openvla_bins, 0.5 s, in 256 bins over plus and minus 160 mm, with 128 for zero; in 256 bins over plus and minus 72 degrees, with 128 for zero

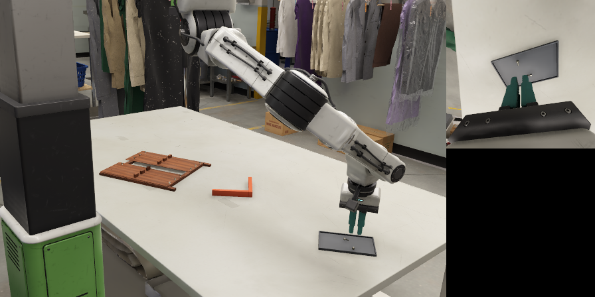R 350 209 1263, 4 86 50, -95 -12 28, 10. Base. Camera 644, 3 -95 -32

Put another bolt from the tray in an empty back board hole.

124 144 122 166 136 116 27 128 128 128
